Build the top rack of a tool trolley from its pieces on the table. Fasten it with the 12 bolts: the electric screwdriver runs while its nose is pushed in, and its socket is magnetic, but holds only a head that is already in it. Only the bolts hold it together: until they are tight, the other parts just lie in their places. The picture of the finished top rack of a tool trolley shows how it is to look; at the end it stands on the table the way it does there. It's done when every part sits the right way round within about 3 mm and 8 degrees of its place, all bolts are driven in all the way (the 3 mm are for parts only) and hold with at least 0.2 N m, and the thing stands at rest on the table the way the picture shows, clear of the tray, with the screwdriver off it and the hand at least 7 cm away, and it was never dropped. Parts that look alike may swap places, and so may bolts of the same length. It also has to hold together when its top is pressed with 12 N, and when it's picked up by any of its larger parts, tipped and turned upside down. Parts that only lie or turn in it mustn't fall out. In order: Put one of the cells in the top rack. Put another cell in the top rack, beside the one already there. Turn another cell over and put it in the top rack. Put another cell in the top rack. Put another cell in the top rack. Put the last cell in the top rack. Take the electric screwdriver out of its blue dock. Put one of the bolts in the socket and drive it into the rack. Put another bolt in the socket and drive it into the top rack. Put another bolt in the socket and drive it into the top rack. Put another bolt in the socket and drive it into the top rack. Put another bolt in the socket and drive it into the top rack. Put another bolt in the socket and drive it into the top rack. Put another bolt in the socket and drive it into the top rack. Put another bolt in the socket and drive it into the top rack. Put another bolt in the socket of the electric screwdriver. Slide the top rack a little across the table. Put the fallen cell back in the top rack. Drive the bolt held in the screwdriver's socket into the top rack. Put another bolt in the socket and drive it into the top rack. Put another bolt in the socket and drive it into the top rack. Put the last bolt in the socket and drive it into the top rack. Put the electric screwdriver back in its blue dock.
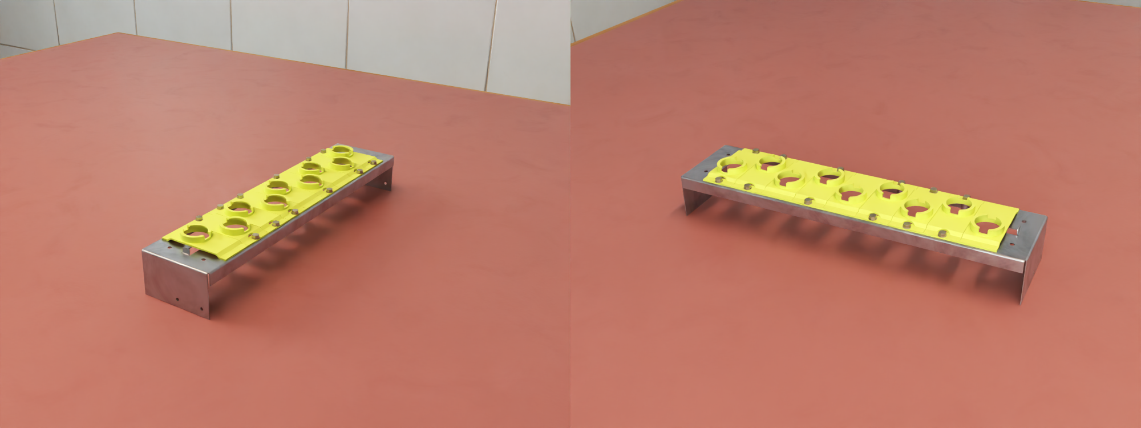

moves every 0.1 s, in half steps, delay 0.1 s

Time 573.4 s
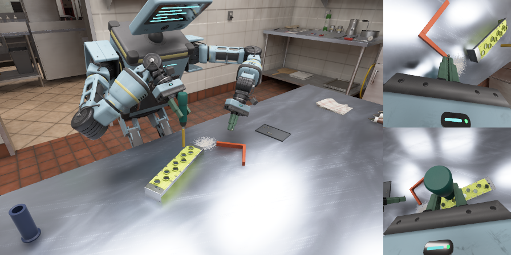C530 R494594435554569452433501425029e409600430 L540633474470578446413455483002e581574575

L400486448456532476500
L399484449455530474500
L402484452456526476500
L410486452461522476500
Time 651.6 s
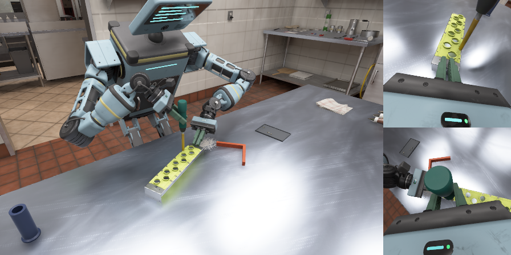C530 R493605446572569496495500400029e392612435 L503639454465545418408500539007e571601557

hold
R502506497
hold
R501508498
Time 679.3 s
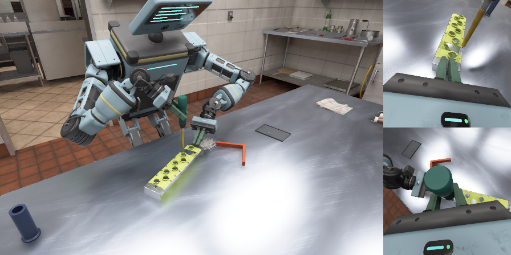C530 R494601446572569497495500400030e394610434 L503639454465545418408500539007e571601557

hold
hold
hold
hold
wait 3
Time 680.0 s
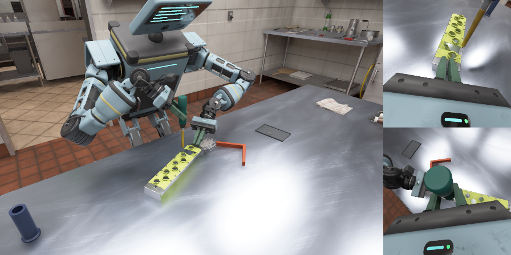C530 R494601446572569497495500400030e394610434 L503639454465545418408500539007e571601557

hold
hold
hold
hold
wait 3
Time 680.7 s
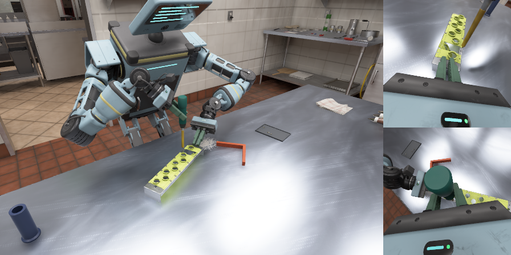C530 R494601446572569497495500400030e394610434 L503639454465545418408500539007e571601557

hold
hold
hold
hold
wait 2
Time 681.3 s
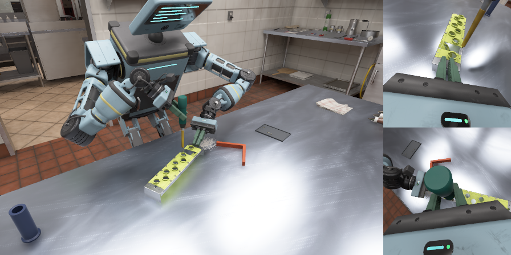C530 R494601446572569497495500400030e394610434 L503639454465545418408500539007e571601557

hold
hold
hold
hold
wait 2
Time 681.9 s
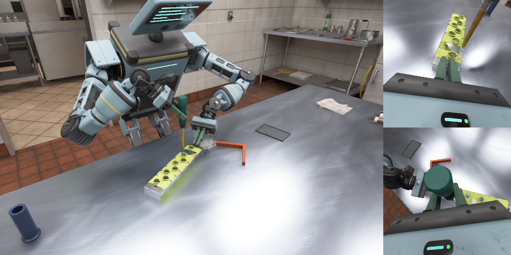C530 R494601446572569497495500400030e394610434 L503639454465545418408500539007e571601557

hold
hold
hold
hold
hold
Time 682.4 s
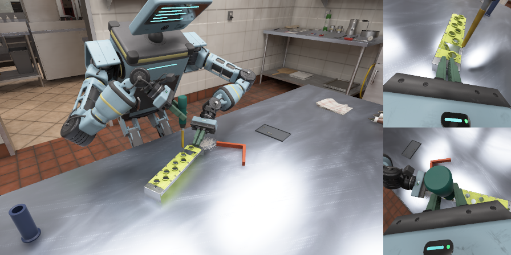C530 R494601446572569497495500400030e394610434 L503639454465545418408500539007e571601557

hold
hold
hold
hold
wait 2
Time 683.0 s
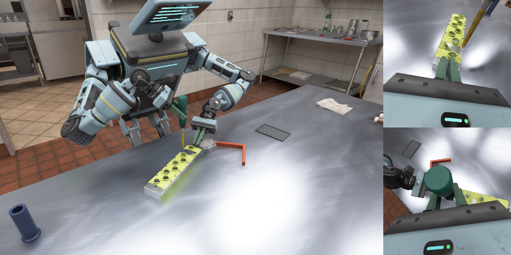C530 R494601446572569497495500400030e394610434 L503639454465545418408500539007e571601557

R500498500
R500492500 L501504503
R500484500 L501500503
R499472497 L503492507
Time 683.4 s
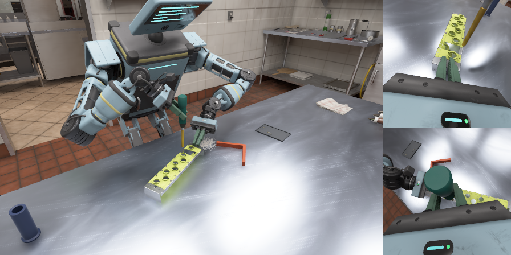C530 R494600446572569497495500400030e395610434 L504639454465546418408500539007e572601557

R496462492 L504478512
R480456479 L508464520
R465458462e478480493 L513456528500500500531
R451464443 L513454528506496506500
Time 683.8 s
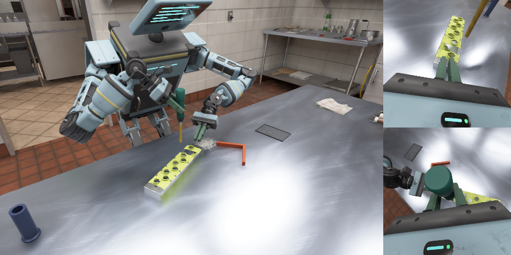C530 R491592443572569497495500400030e395605432 L505634458466546418408500539008e574597559

R440474431 L511458524511492512500
R433478427 L506472513522484522500
R433478424 L500484500530476530500
R433478424 L496494492537468534500
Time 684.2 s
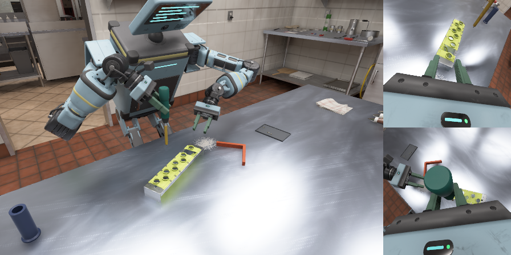C530 R477586428572569497495500400030e384602432 L507626462467552421406484529038e577590563

R433480424 L496500488540464537500
R428478423 L494502487540462537500
R425476421 L496502485540460537500
R431478427 L496500485539456536500
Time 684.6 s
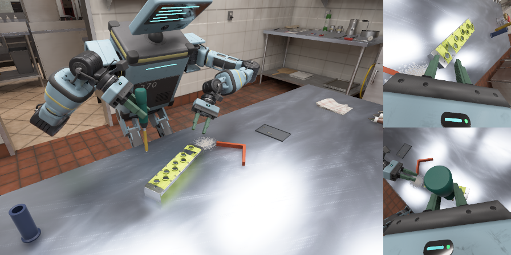C530 R462581411572569497496500400030e372597433 L506626459471566431411454493038e575588555

R443482438 L496500485538454533500
R461486457498502499500 L494502487538450530500
R476492474 L496500485538448530500
R489496488 L496500485537446527500
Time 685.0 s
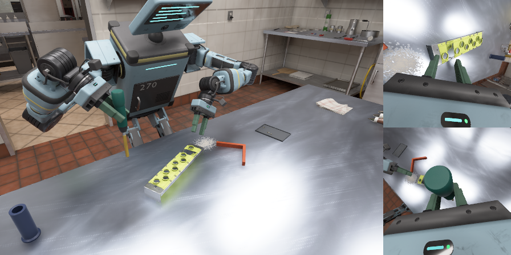C530 R451578399572569496495500400030e366594434 L505626456477578442436443449038e570588546

L494500487537446524500
L496500488533446522500
L496500488533444519500
L496498488532442517500
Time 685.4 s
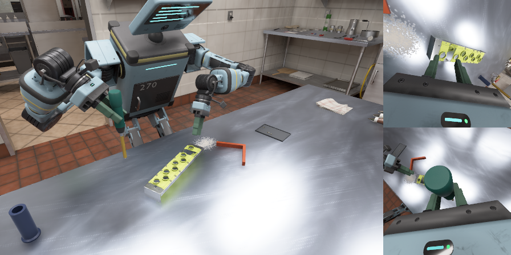C530 R450578398572569496495500400030e366593434 L504626453482588457475453415038e565588536

L496498488531442516500
L496500488528440512500
L494498487528440509500e465482459
L494496487527440506500
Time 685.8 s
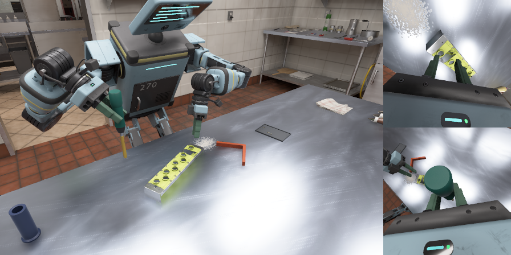C530 R450578398572569496495500400030e366593434 L503626450489595472521474406038e557586527

L496498488527438506500
L496498488525436502500
L496496488524438499500
L497496491521442497500
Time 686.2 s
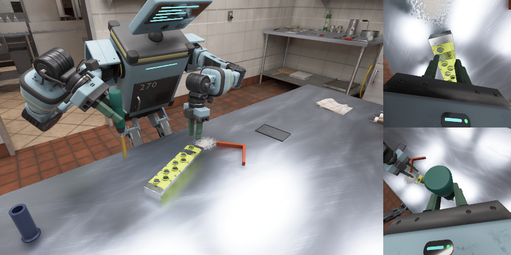C530 R450578398572569496495500400030e366593434 L502625448496599488563493423038e548583518

L496498492517448497500
L497498493514462497500
L499500494508478498500
L499500497504490498500
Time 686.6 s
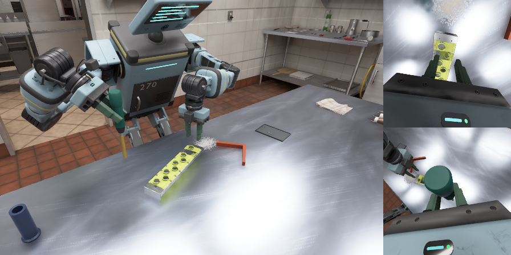C530 R450578398572569496495500400030e366593434 L501625446500600500586500448038e540581512

hold
hold
L502500501
hold
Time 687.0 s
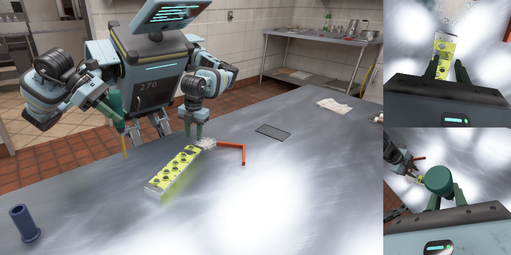C530 R450578398572569496495500400030e366593434 L501625446500600501587500451038e539581512

hold
B500498500
B500492500
R498500499 B500484500
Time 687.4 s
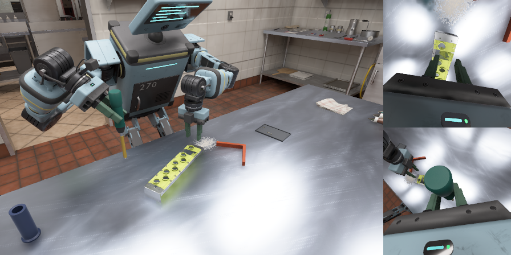C530 R450578398572569496495500400030e365593434 L501625445500600501587500450038e539581512

B500478500
B500476500
B500478500
B500485500
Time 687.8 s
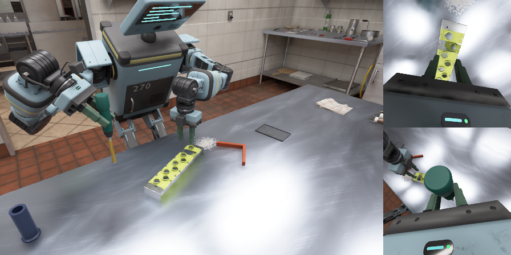C530 R442578392572569496495500400030e359593429 L493625439501600501587500450038e532581506

hold
hold
R504496505500500500500
hold
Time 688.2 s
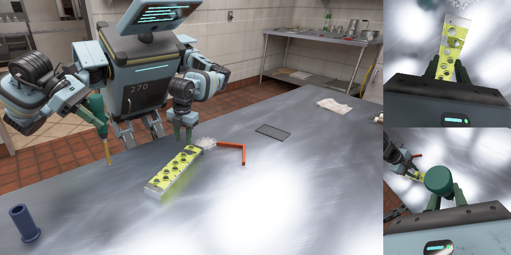C530 R440578391572569496495500400030e355593426 L491625438500600501587500450038e529581504

hold
hold
R500498500
hold
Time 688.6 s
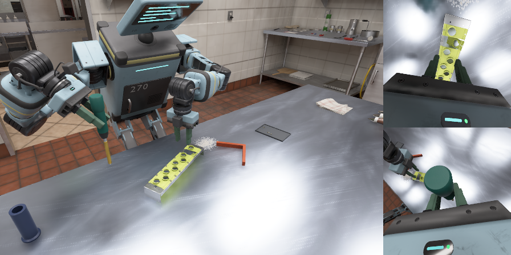C530 R440578391572569496495500400030e356593427 L491625438500600501587500450038e529581504

hold
hold
hold
hold
hold
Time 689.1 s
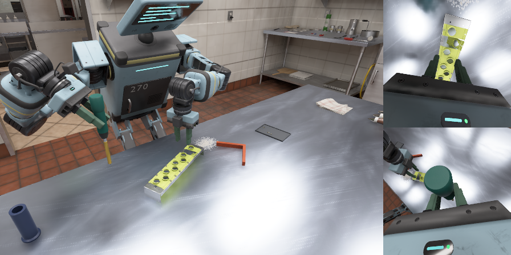C530 R440578391572569496495500400030e356593427 L491625438500600501587500450038e529581504

hold
hold
hold
L500502500
L500506500
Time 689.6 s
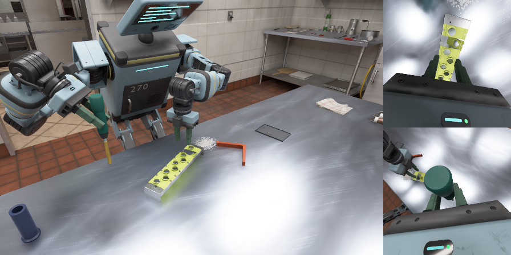C530 R440578391572569496495500400030e356593427 L491625438500600501587500450038e529581504

L500516500
L500526500
L499534502
L499536502
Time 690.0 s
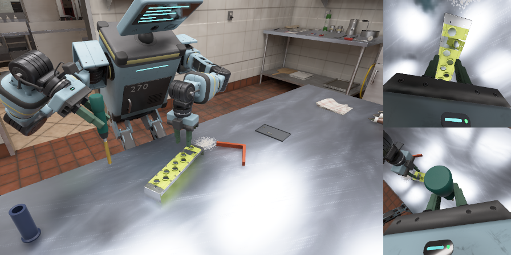C530 R440578391572569496495500400030e356593427 L491628438501600501587500450038e529583504

L500530500
L500522500
L500512500499500502500
hold
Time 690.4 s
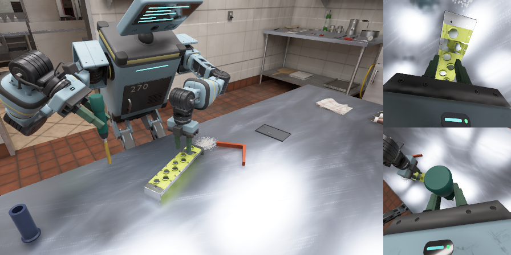C530 R440578391572569496495500400030e356593427 L491635438500600501587500450038e528586505

hold
hold
hold
hold
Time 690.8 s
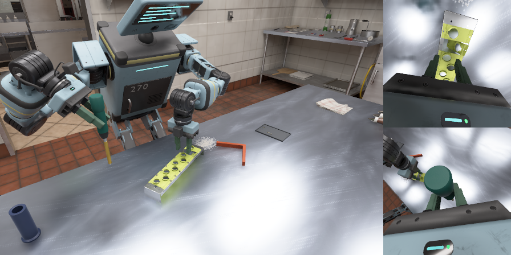C530 R440578391572569496495500400030e356593427 L491635438500600500587500450038e529587505

hold
hold
hold
hold
hold
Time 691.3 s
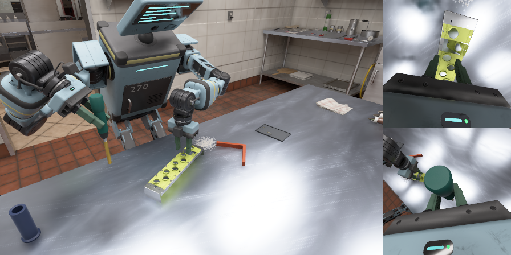C530 R440578391572569496495500400030e356593427 L491635438500600500587500450038e529587505

hold
hold
hold
hold
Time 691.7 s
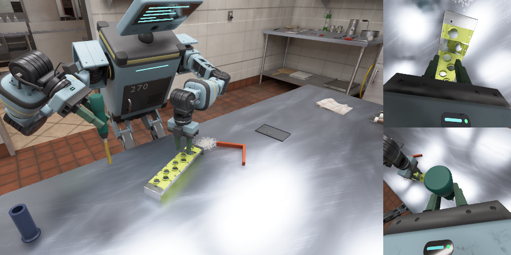C530 R440578391572569496495500400030e356593427 L491635438500600500587500450038e529587505

hold
hold
hold
hold
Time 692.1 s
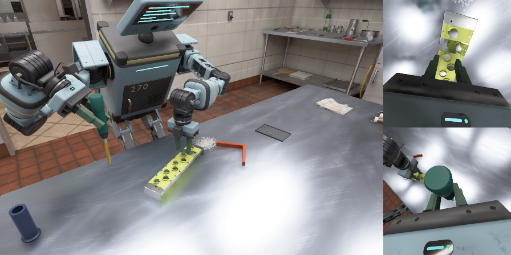C530 R440578391572569496495500400030e356593427 L491635438500600500587500450038e529587505

hold
hold
hold
hold
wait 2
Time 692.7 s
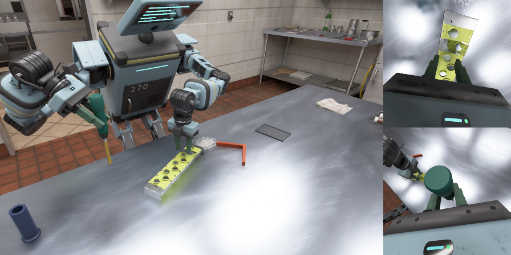C530 R440578391572569496495500400030e356593427 L491635438500600500587500450038e529587505

hold
hold
hold
hold
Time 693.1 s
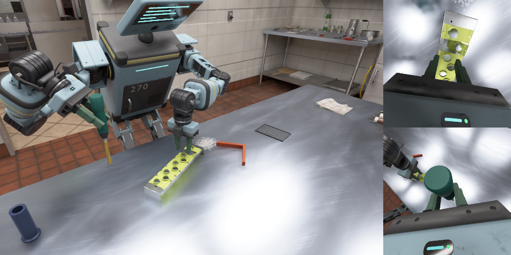C530 R440578391572569496495500400030e356593427 L491635438500600500587500450038e529587505

hold
hold
hold
hold
hold
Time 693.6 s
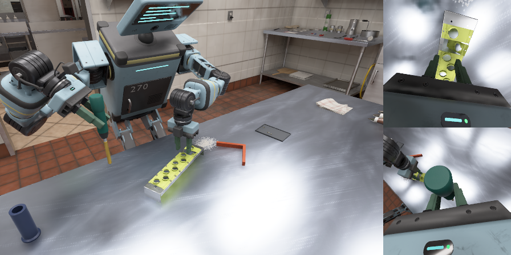C530 R440578391572569496495500400030e356593427 L491635438500600500587500450038e529587505

hold
hold
hold
hold
hold
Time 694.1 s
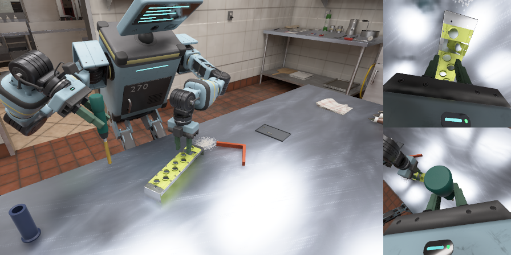C530 R440578391572569496495500400030e356593427 L491635438500600500587500450038e529587505

hold
hold
hold
hold
hold
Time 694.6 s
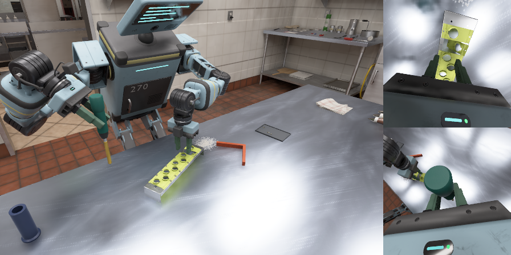C530 R440578391572569496495500400030e356593427 L491635438500600500587500450038e529587505

hold
hold
hold
hold
hold
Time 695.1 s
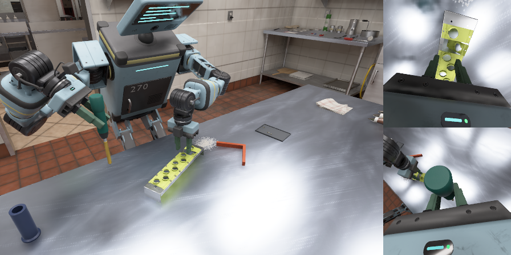C530 R440578391572569496495500400030e356593427 L491635438500600500587500450038e529587505

hold
hold
hold
hold
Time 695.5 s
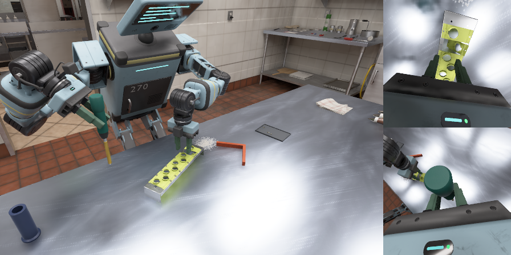C530 R440578391572569496495500400030e356593427 L491635438500600500587500450038e529587505

hold
hold
hold
hold
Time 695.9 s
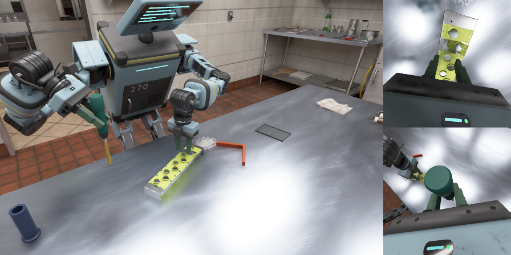C530 R440578391572569496495500400030e356593427 L491635438500600500587500450038e529587505

hold
hold
hold
hold
